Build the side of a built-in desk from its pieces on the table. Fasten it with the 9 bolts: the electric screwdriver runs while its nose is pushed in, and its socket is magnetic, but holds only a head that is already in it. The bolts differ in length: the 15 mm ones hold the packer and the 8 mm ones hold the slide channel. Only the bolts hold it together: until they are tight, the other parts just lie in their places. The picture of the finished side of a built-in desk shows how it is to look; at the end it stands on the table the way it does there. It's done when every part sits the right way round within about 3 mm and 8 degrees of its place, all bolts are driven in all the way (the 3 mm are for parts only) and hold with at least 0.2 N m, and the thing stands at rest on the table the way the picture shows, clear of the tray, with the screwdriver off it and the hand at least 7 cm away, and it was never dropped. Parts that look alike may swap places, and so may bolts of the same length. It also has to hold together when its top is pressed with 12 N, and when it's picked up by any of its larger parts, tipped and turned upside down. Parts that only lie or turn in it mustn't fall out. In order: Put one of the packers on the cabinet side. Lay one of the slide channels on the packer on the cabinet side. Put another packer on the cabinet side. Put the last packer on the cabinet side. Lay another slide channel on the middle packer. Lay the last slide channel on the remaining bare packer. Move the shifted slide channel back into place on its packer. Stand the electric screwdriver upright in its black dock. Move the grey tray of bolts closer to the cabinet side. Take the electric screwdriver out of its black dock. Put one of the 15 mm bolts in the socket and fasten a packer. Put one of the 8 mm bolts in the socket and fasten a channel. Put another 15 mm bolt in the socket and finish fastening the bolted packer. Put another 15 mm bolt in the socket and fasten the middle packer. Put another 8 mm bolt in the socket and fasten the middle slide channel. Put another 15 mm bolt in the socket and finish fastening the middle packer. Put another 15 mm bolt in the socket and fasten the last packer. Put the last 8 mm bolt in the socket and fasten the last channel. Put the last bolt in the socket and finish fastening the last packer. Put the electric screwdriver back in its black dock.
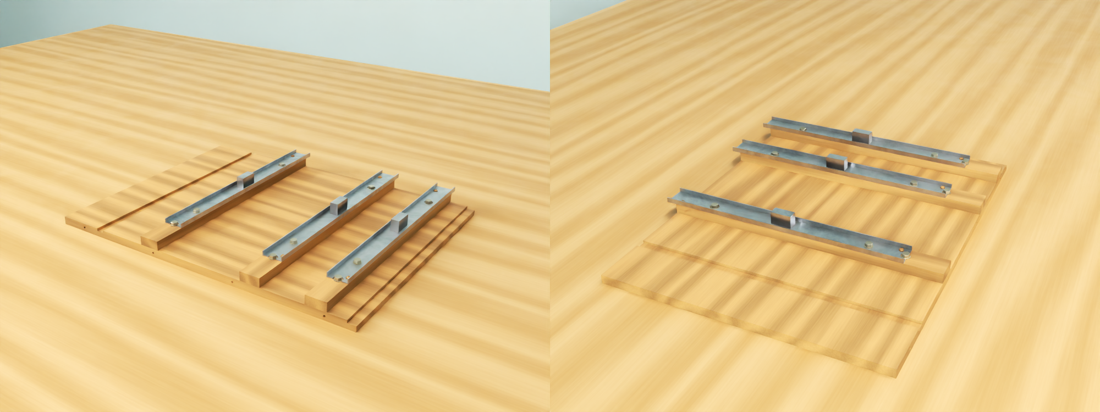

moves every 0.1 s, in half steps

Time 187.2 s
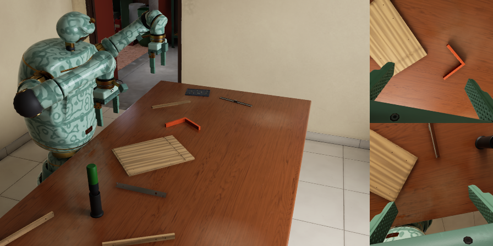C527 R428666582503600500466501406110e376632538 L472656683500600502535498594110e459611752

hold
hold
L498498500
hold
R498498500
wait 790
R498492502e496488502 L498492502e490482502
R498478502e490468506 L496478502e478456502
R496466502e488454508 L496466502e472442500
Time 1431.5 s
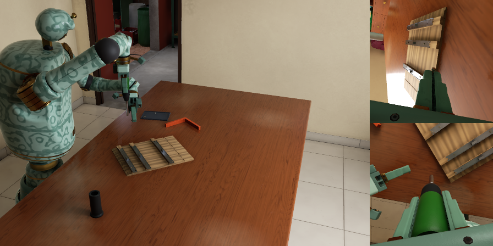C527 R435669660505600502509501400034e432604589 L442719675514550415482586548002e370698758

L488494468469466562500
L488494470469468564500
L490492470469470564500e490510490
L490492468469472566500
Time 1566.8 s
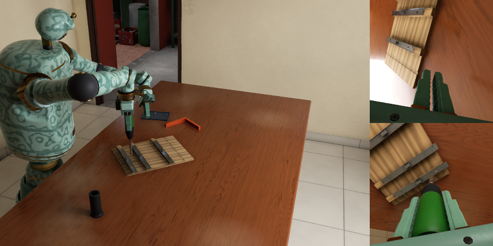C527 R445688601504600502509502400034e421618536 L458722690511568427473573563005e385683764

R502532484 L531506554541544463503
R500518496 L531506554538546467500
L529508554538550469500
L529506554538552471500
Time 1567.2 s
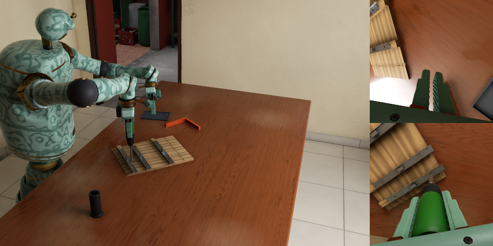C527 R445693599504600502509501400034e421621534 L465724703509583446517553583007e392680762

L529506556538552475500
L529504556538554479500
L531504556538556481500
L531504554536558485500
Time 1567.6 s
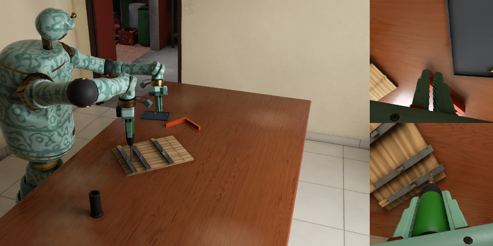C527 R445693599504600502509501400034e421621534 L472726716507594467558523578007e400677759

R498498500 L529504554536560489500
L529502554534560492500
L529502554534558494500
L527512546530552498500
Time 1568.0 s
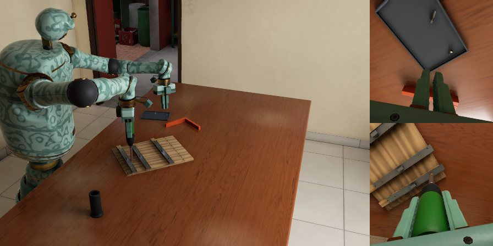C527 R445693599504600502509501400034e421621534 L479727729503599490587502548007e407673753

L521526538524544500500
L512534524514528500500
L504534510
L500524500502502498500
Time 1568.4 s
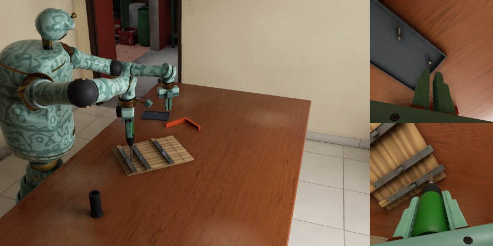C527 R445693599504600502509501400034e421621534 L482733735502600501596498528007e410675749

L500510498
hold
hold
hold
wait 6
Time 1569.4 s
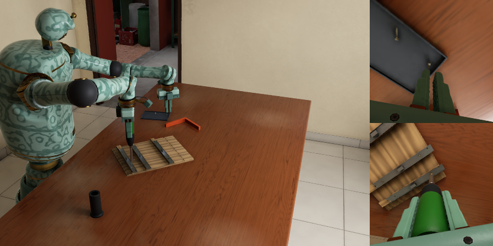C527 R445693599504600502509501400034e421621534 L482735734502600501596497528007e410675748

hold
hold
hold
hold
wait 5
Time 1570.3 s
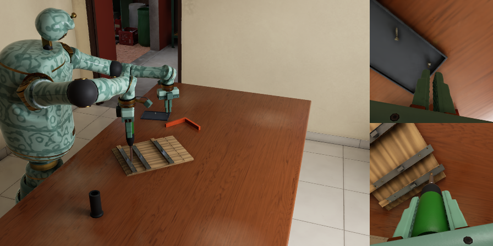C527 R445693599504600502509501400034e421621534 L482735734502600501596497528007e410675748

hold
hold
hold
hold
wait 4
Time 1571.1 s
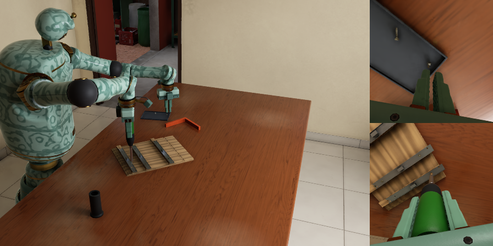C527 R445693599504600502509501400034e421621534 L482735734502600501596497528007e410675748

hold
hold
L498500502500500500503
L496504508500500500503
L494508510500500500490
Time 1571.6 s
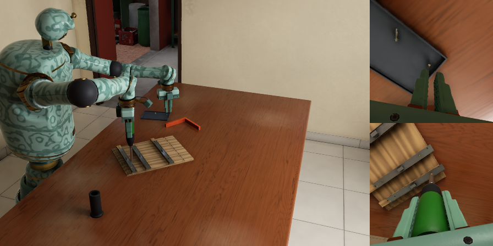C527 R445693599504600502509501400034e421621534 L482735735502600501596497528010e410676749

L494510510
L496510508
L498508506
L498506504
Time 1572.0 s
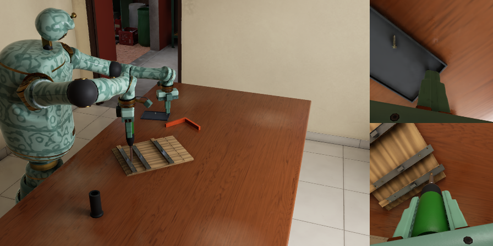C527 R445693599504600502509501400034e421621534 L481737737502600501596498528000e409676749

L498506502
hold
L498502500
hold
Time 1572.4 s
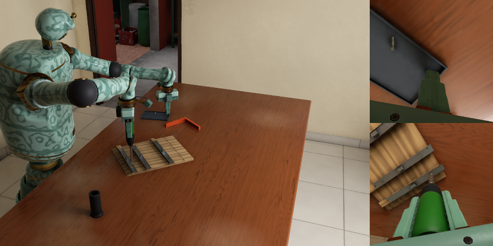C527 R445693599504600502509501400034e421621534 L481738737502600501596498528000e409677749

hold
hold
hold
hold
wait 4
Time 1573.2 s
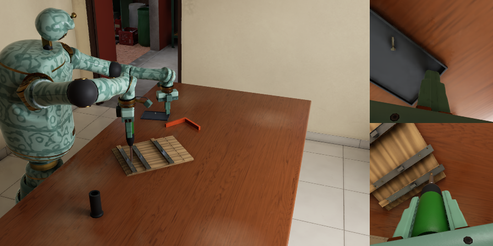C527 R445693599504600502509501400034e421621534 L481739737502600501596498528000e409677749

hold
L500500500
hold
L498502500
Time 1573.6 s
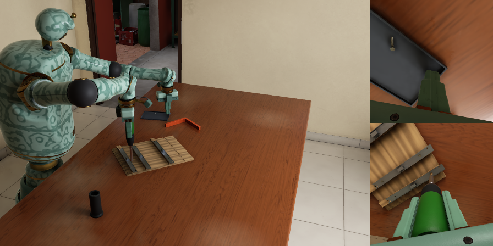C527 R445693599504600502509501400034e421621534 L481739737502600501596498528000e409677749

hold
L498502500
hold
hold
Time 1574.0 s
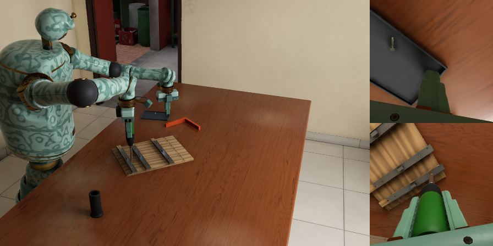C527 R445693599504600502509501400034e421621534 L481739737502600501596497528000e409677749

L496502500
L492502500
L490500500
L490500502
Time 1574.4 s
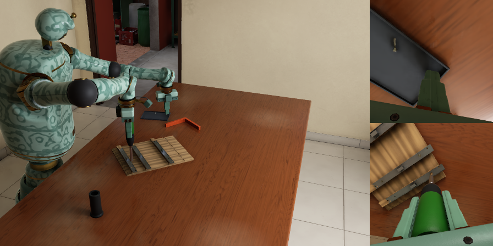C527 R445693599504600502509501400034e421621534 L480739737502600501596497528000e408677750

L490502502
L490502500
L490500500
L490500500
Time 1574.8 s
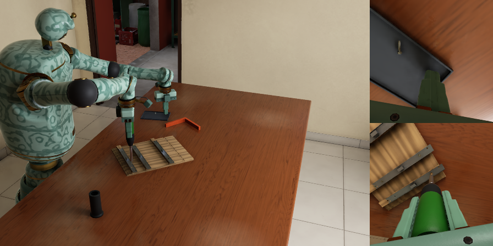C527 R445693599504600502509501400034e421621534 L478739737503600501596497528000e407677751

L488502502
L488502500
L490500500
L490500500
